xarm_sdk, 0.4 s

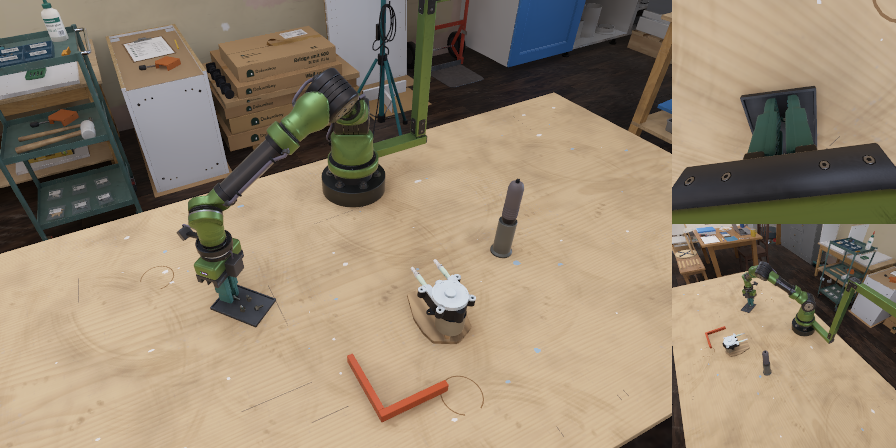R 228 -409 16, 0 1 -100, -66 75 0, 11. Camera 960 -464 783, -70 30 -65, 42 90 -4
arm.set_servo_cartesian([227.7, -408.8, 16.5, 179.7, 0.2, -138.6])
arm.set_gripper_position(102)

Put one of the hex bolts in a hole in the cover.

arm.set_servo_cartesian([229.4, -406.8, 25.2, 179.5, 0.4, -139.6])
arm.set_gripper_position(0)
